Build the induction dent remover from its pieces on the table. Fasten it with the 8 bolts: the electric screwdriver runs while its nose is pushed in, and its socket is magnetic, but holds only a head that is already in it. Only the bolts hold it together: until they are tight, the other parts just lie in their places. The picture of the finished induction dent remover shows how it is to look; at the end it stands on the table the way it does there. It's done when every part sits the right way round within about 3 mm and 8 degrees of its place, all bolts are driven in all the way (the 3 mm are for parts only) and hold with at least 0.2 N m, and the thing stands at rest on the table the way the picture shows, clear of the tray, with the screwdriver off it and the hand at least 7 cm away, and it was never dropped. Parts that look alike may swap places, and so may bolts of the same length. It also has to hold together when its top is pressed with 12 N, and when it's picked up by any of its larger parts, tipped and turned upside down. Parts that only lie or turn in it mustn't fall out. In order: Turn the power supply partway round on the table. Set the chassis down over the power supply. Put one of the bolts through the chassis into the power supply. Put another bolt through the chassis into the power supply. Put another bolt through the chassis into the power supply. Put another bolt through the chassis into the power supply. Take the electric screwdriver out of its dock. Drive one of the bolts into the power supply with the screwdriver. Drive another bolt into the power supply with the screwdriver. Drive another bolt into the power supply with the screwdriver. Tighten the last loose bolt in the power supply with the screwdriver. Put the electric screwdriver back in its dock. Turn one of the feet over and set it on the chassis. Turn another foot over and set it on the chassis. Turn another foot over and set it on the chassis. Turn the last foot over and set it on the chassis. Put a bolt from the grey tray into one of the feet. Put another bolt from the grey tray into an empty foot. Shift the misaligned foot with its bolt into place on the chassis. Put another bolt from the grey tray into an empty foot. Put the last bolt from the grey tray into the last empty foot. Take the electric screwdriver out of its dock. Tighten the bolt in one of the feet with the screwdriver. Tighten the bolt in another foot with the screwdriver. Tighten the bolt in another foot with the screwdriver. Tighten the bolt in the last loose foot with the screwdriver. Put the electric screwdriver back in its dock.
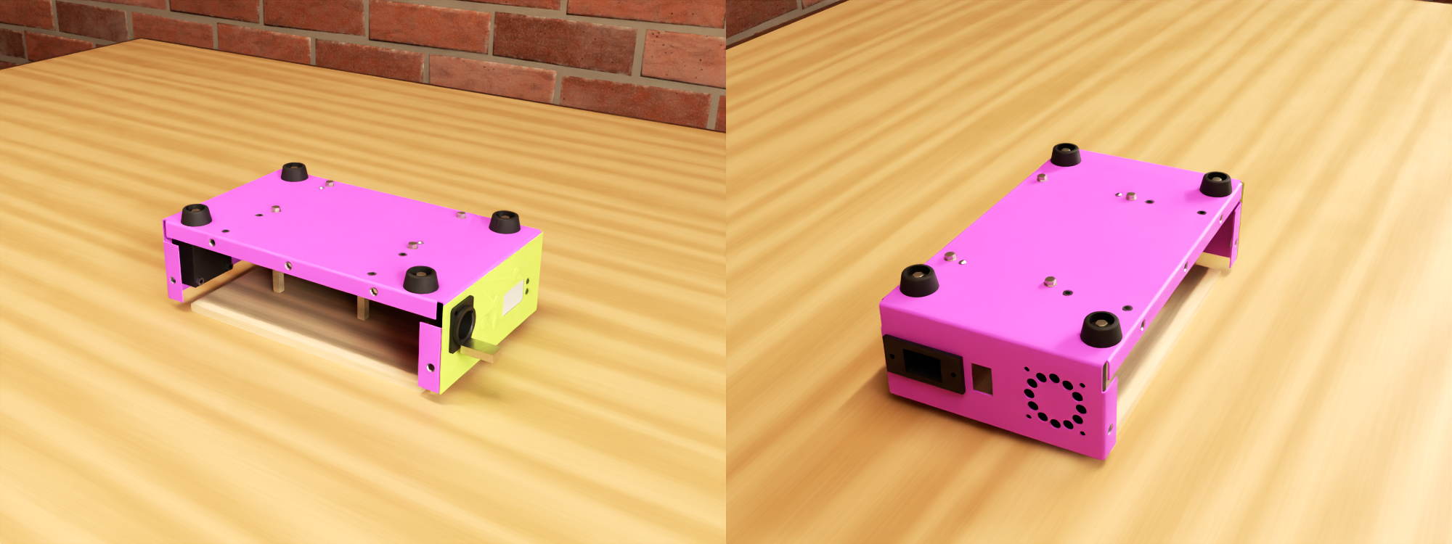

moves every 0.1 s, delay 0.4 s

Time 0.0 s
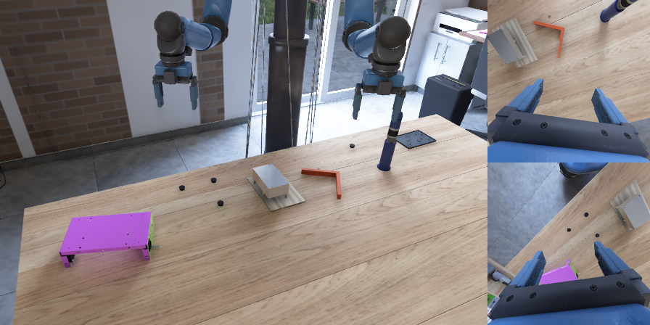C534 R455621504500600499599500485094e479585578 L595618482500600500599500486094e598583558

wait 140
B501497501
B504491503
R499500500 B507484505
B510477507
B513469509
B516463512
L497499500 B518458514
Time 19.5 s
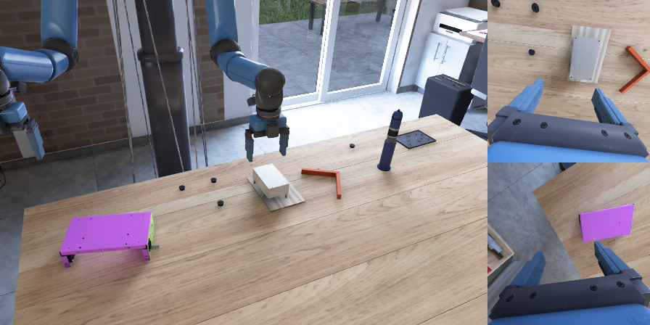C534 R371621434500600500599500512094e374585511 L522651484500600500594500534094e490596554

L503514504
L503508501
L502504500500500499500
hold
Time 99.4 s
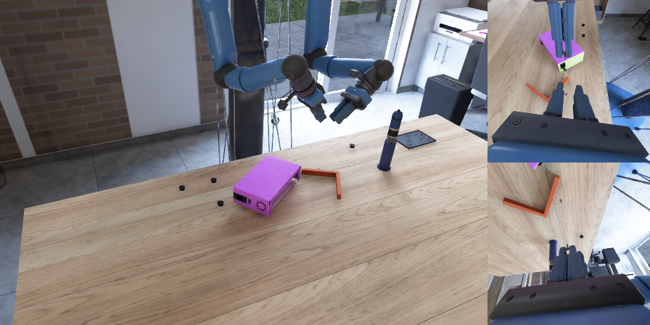C534 R567643527547585524455500590006e489621568 L586650539434565463473525593012e577623623

R473511483498503504500 L546521517487518484500
R474511483499503504500 L547521516488520484500
R474511483499503505500 L545521517490523483500
R474511483498503505500 L543521517491525482500
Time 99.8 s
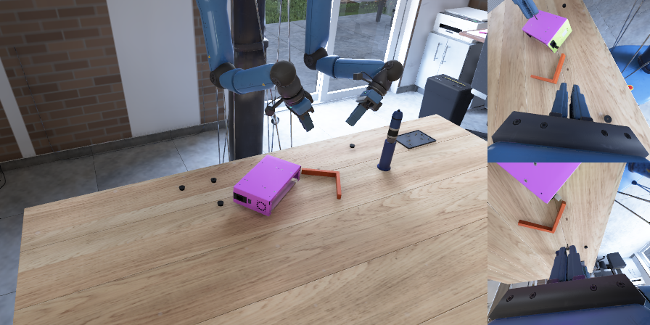C534 R556648519543588519460499592006e486621569 L604659548441573464508550586011e579623621

R473510484498503504500 L542518518492527482500
R473510485498503504500 L541515520494528482500
R474510486498503505500 L541513521495530482500
R475510486499503505500 L542512522495531483500
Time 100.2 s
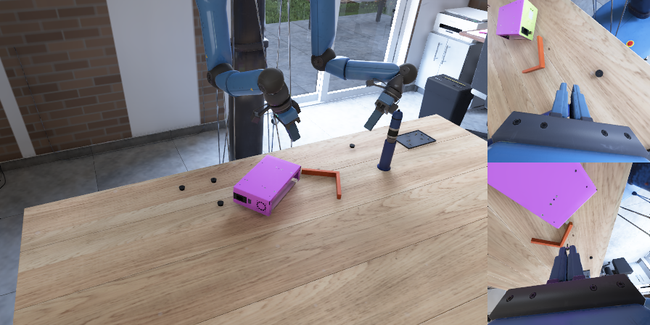C534 R544653511538591516464499593006e484621569 L624668556449581470549555567011e587622616

R475511485499503504500 L544512523495531485500
R475513484498503504500 L546512523495531486500
R474512484498503505500 L547512521495531485500
R474509485498503504500 L546511520496531485500
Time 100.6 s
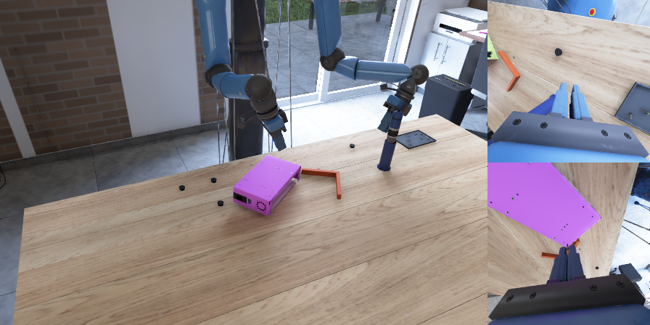C534 R533658504533594512468499595006e483621569 L642674566461591483585542531011e595620613

R474508486498503504500 L544511519497531485500
R473509486498503504500 L543512519497531485500
R476510487498503504500 L538511518497528486500
R481510489499503504500 L532510516498524487500
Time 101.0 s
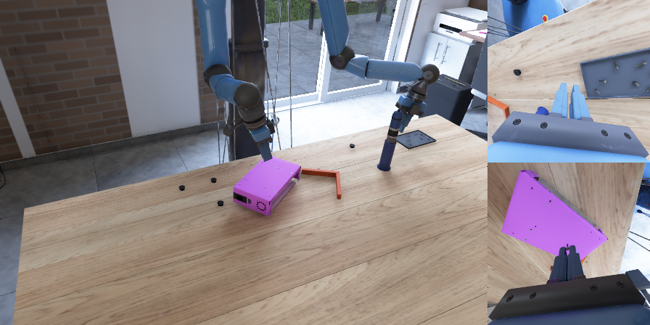C534 R523663498528596509472499596006e482621568 L659679575473596491596526490011e601619612

R488510493 L523509510499516491500
R493510497499501501500 L514509505500509495500
R497508499 L507507503500504497500
R499506500 L503505502
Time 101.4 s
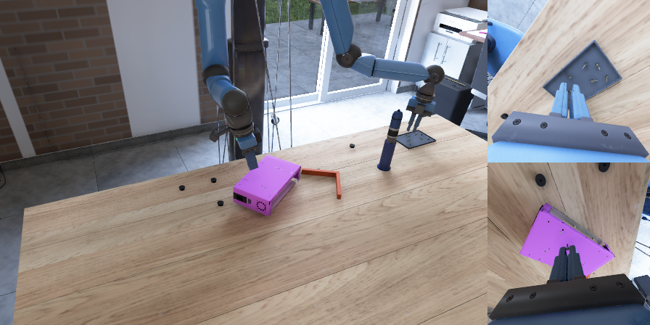C534 R511668491522597505477500597006e480621565 L678685585492600496583504445011e608616612

hold
hold
hold
hold
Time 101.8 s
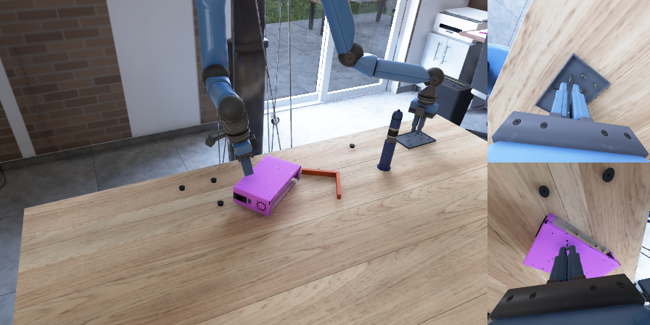C534 R509672490521598504478501598006e480621566 L682688587496600496578501438011e610616612

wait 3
R500500500
hold
hold
R500502500
R499505501
R499505500
R500505500
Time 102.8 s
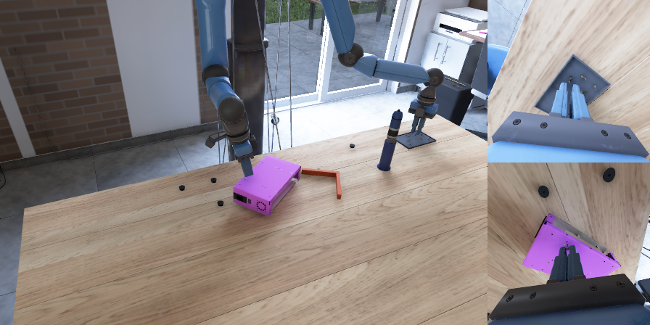C534 R509672490521598504478501598006e480621566 L682688587497600496578500438011e610616612

R501504499
R501503500
hold
hold
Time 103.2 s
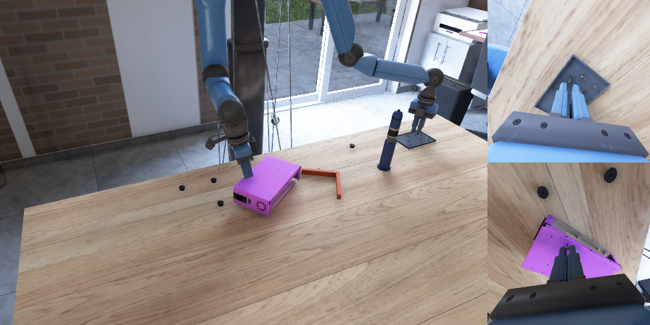C534 R509674490522598504478501598006e480621566 L682688587496600496578500438011e610616612

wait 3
R500500500
R500502501
R500503501500500500514
R500502501500500500510
hold
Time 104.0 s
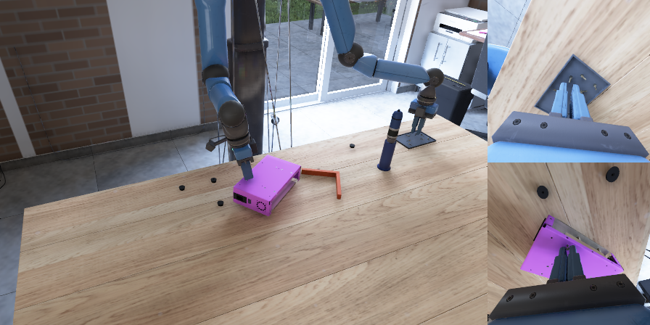C534 R509675490521598504478501598006e480621566 L682688587497600496578500438011e610616612

hold
hold
hold
hold
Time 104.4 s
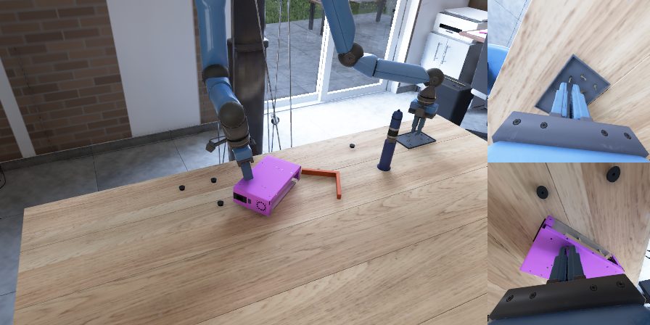C534 R509676490521598504478501598013e480621566 L682688587497600496578500438011e610616612

hold
hold
R500499500
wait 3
R500500500
hold
hold
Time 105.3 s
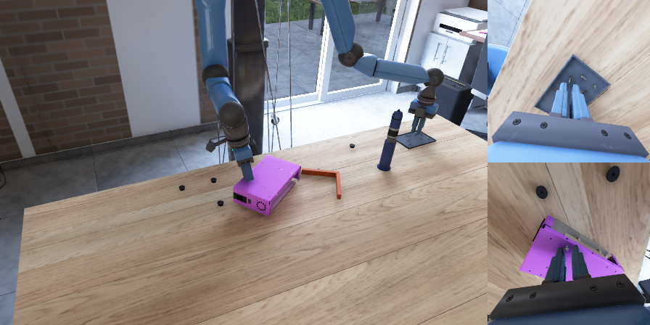C534 R509676490521598504478501598016e480621566 L682688587496600496578500438011e610616612

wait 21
L500500500
L500503500
L500506500
L500507500
L500507500
L500505501
L500503501
hold
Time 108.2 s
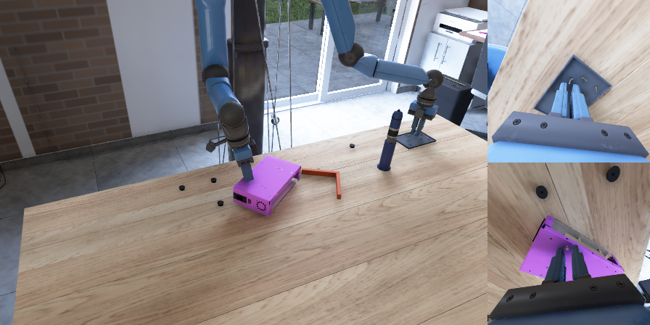C534 R509676490521598504478501598016e480621566 L682691587496600496578500438011e610616612

hold
L500500500500500500497
L500500500500500500507
hold
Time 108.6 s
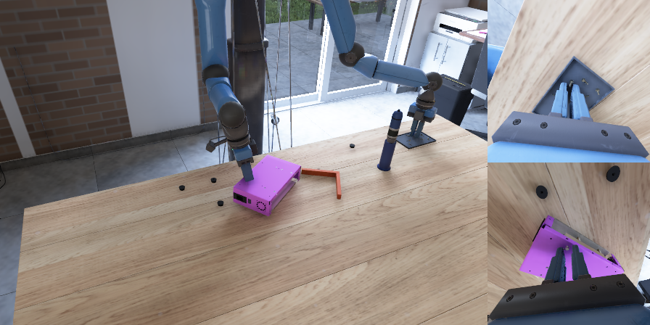C534 R509676490521598504478501598016e480621566 L682692587497600496578500438011e610615612

L500500500500500500507
L500500500500500500507
hold
L500500500500500500497
hold
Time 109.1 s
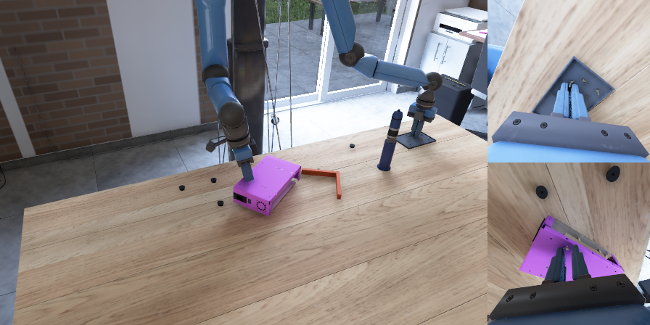C534 R509676490521598504478501598016e480621566 L682692587497600496578500438008e610615612

hold
hold
hold
L500500500500500500507
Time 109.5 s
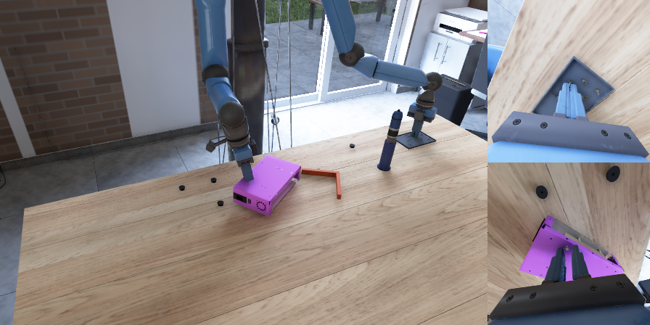C534 R509676490521598504478501598016e480621566 L682692587497600496578500438002e610615612

hold
hold
hold
hold
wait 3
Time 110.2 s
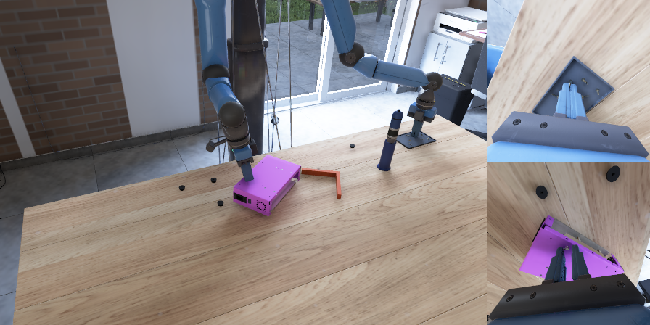C534 R509676490521598504478501598016e480621566 L682692587497600496578500438002e610615612

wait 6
L500500500500500500490
R500498500 L500499500
R500497500 L499497500
R501494500 L499494500499499500500
R502491501 L498491499499498501500
R506490502500499499500 L491489496499493504500
R510491504501498499500 L482488492498486507500
R515491507501498498500 L472487488497479510500
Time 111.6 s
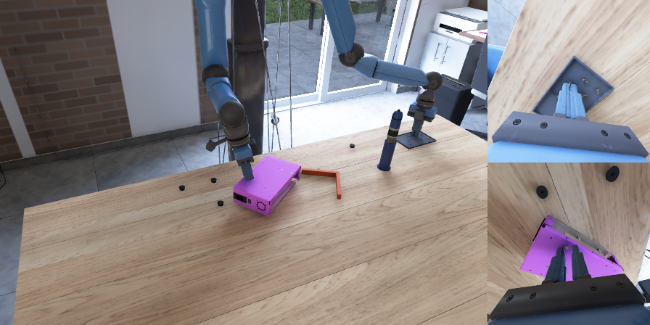C534 R509675490521598504478501598016e480621566 L682692587497600496578500438002e610616612

R519491510501498497503 L464485484497474514500
R520490512502498497500 L458485479498473517500
R520489511502498496500 L455485474499474518500
R521490511501498496500 L454485475502475518500
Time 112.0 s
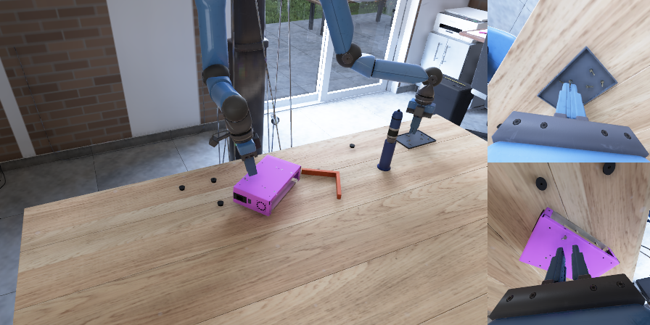C534 R514670492523597505476501597016e481621566 L674686583489599491590506456002e606617613

R522490512501498497503 L454483476503475517500
R522489513502497497495 L455481478503474517500
R522489513502497496500 L456480479503473518500
R523489514501498496500 L458478479502472518500
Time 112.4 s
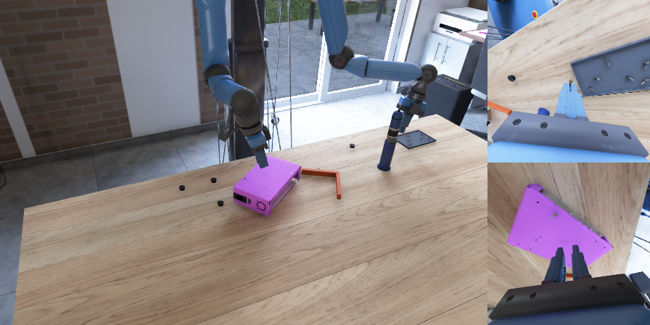C534 R522666497527596508474500596019e481621567 L657680574472594482596526490002e601619613

R523488515501498496504 L460475479501472519500
R523487515502497496500 L459471480500473521500
R524487514502497496500 L458468481500476522500
R525487514501497496500 L459468479501481524500
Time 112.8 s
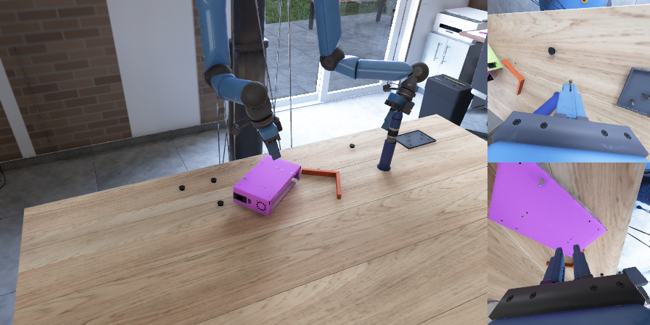C534 R532661503532594511470499595020e482621568 L638671564458586472582549529002e593621615

R525487515501497496500 L461471475502487525500
R525486515502497496500 L459480474506492523500
R524486513502497496500 L456490475510496521500
R524486513501497496500 L453499478515496518500
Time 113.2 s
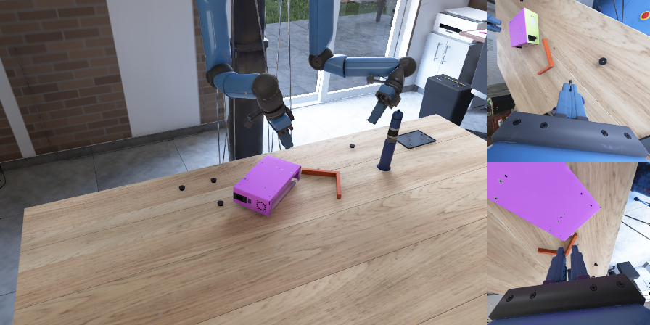C534 R543656510536592514466499594014e484621569 L620658554448572454547569555002e582622620

R524485514501497496500 L453505481520495515500
R523484515502497495500 L455506485523491512500
R522485515502497495500 L459505488525487510500
R523485515501497496500 L465501491526483510500
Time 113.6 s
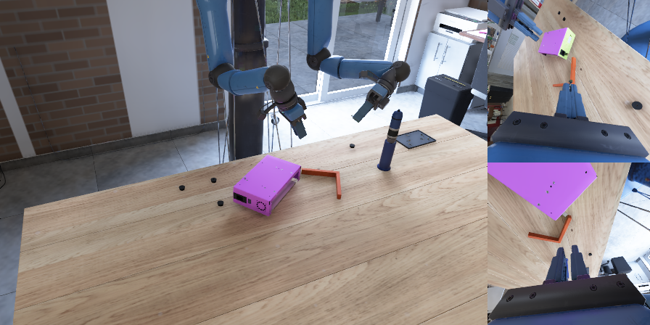C534 R553650516541590518462499592014e486621568 L601651543432557455515572568002e580623620

R523485514501497496500 L473496492525480510500
R521486514502498496500 L480492491523480511500
R519489514502498497500 L485488489520481512500
R514495511501498497500 L490488490515484510500
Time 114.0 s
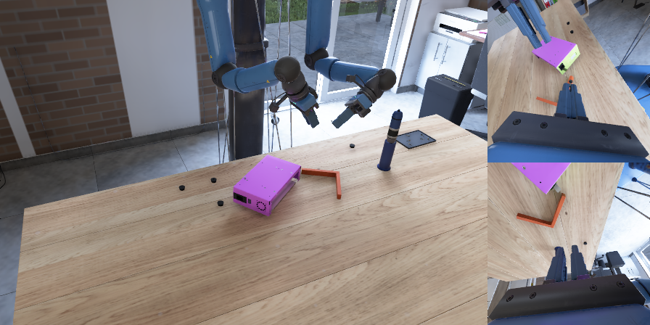C534 R565642524546586522457500590014e490620567 L581653536427559465487539591002e577623622

R508501507 L494491493510489507500
R503504504 L497495497505495504500
R501505501 L499498499502498501500
R501504500
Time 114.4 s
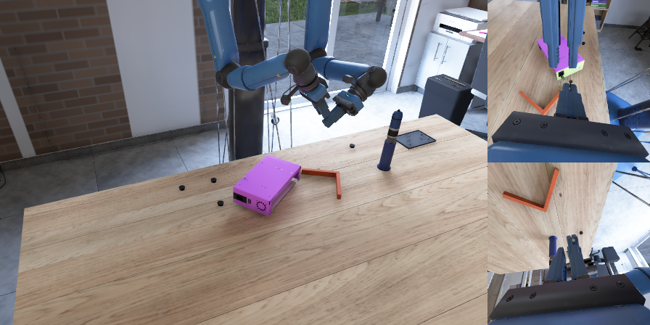C534 R573637530549583525454500589014e492620567 L574649531428558462457506590002e577623623

hold
hold
hold
hold
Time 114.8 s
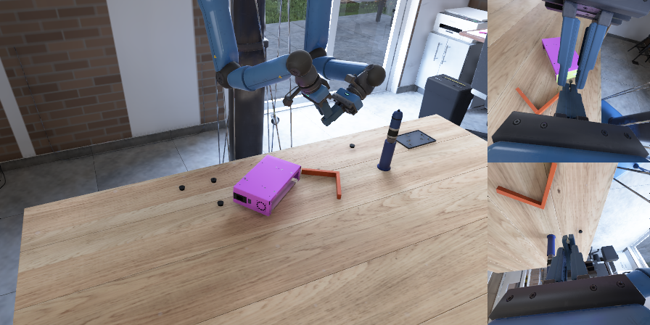C534 R574639531550583526454500589014e492620567 L573648530428558461452500588002e577623623

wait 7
R499501500
R498504500
R497506501
R498506502
R499504502
R499502501
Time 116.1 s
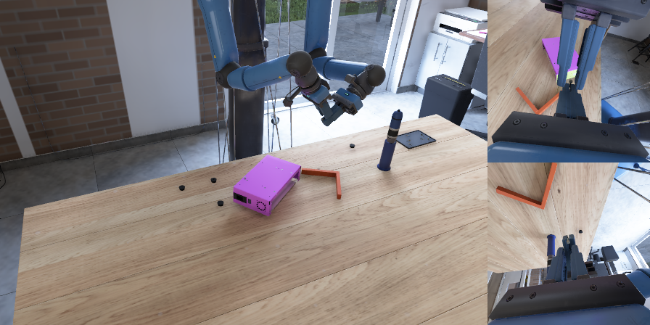C534 R574640531550583526454500589014e492620567 L573648530428558461452500588002e577623623

hold
R500500500500500500486
hold
hold
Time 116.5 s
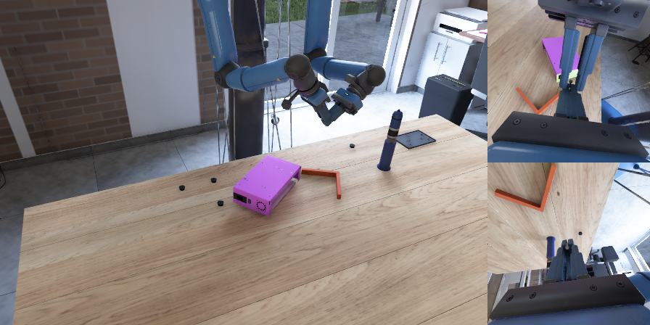C534 R573642531550583526454500589014e491621569 L573648530428558461452500588002e577623623

R500499500
hold
hold
hold
hold
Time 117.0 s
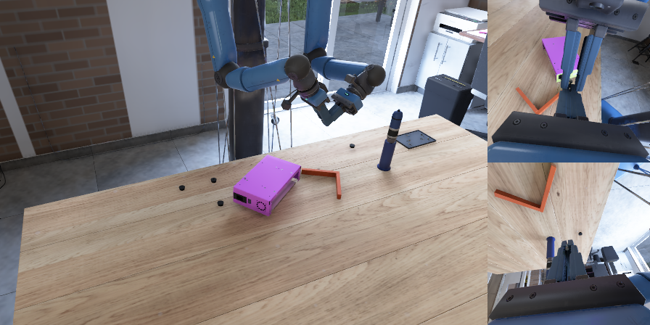C534 R573642531550583525454501589006e491621569 L573648530428557461452500588002e577623623

hold
hold
hold
hold
L500500500500500500520
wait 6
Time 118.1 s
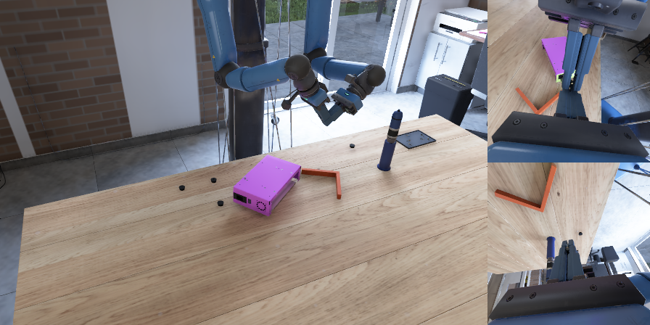C534 R573642531550583526454500589006e491621569 L573648530428557461452500588008e577623623

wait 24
L500499500
R500499500 L502498500
R500497500 L504497501
R500495499 L507496503499501500500
R498495499 L510496505498502498500
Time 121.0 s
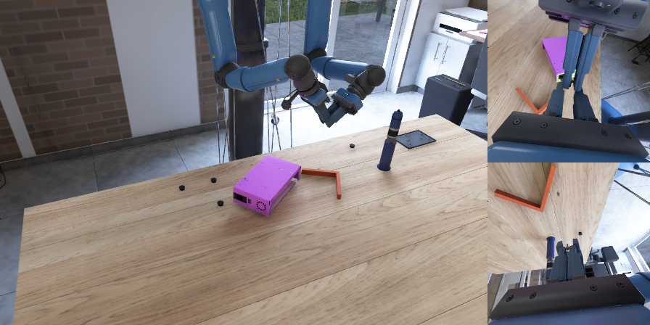C534 R573642531550583526454500589006e491621569 L573648530428557461452500588022e577623623

R495496497 L513499507496506495500
R492499494499499501500 L516504509492511491500
R489503490499499502500 L520510511488516486500
R487506487499500503500 L524514513485520483493
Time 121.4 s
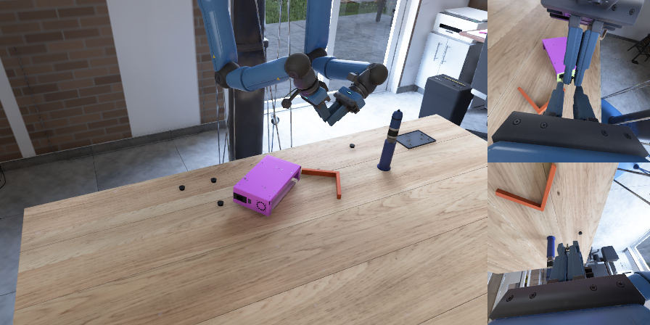C534 R573640531550583526454500589006e491620568 L576646532428558461454502589022e577623622

R486508486498500503500 L525516513484523482500
R485509486498499503500 L524517514483524482488
R485508486498499503500 L525517514482524483500
R486507486498500503500 L526517514482524483500
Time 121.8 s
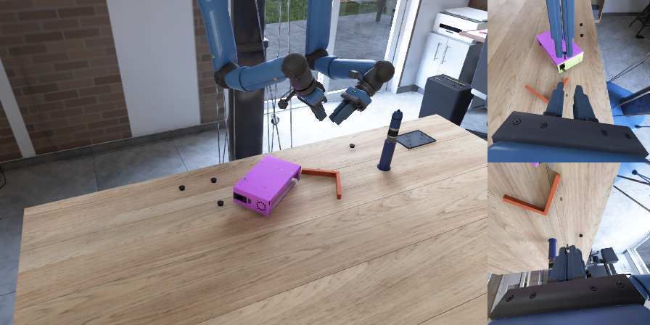C534 R569641527548584525453500588006e491620567 L583649536431564466473521594022e578623621

R485508486498499503500 L525517513482525483500
R484510486498499503500 L525517513483525484500
R484510487498500503500 L527516513483526485500
R485509487498500504500 L528516513484526485500
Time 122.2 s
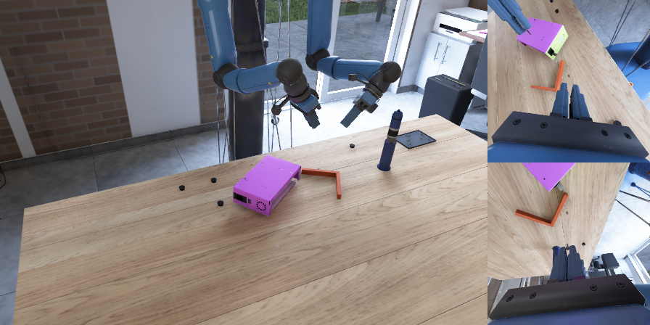C534 R562645520543587523452501588006e490620566 L596657543440575472522549584009e579623620

R484509484498499504500 L531516512485527485500
R483508482498499503500 L534517512486529486500
R481509481498499504500 L535516512488530487500
R480510482498499504500 L536514511490530488500
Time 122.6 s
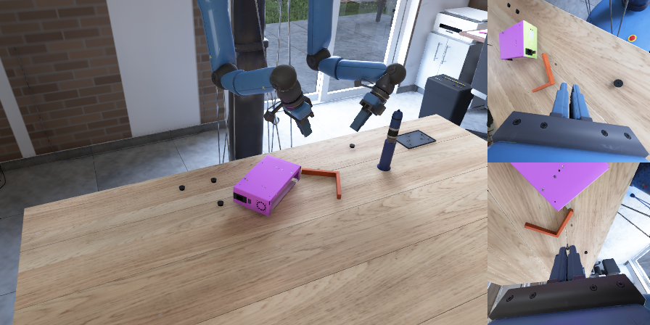C534 R556649515540589521451501587006e489620565 L606664549447581474559557558009e580623619

R481509483497499504500 L535512511492531489500
R481509483497499504500 L534511512492532489500
R480510483498499504500 L534511515492532489500
R480510483498500503500 L534511517493532488500
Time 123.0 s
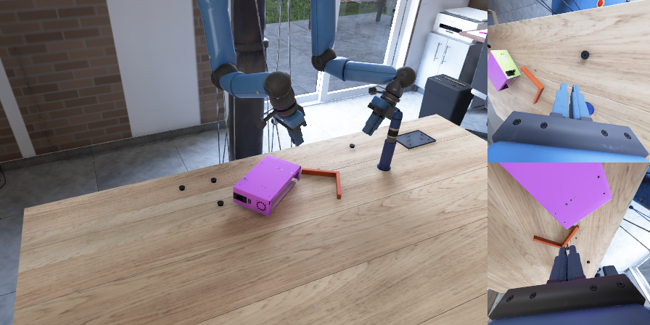C534 R547654505534592519450501586006e489619561 L623672555454587481588548507009e587622615

R480509484498500503500 L533510516493532487500
R481509484498499504500 L532509515493532487500
R481508485498499504500 L533509515494532487500
R482508485498499503500 L534509514494532487500
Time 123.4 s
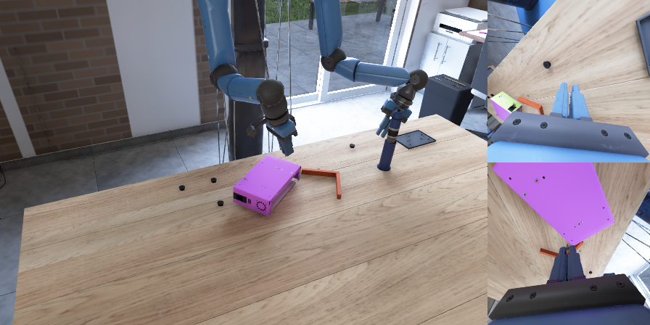C534 R538659498529595516449501586006e488619559 L638678562462592491586531459009e594620611

R482508485497499503500 L535509514495532488500
R483509485498499504500 L535508514496531488500
R484510486498499504500 L531509512497528489500
R486510489 L525510510498523492500
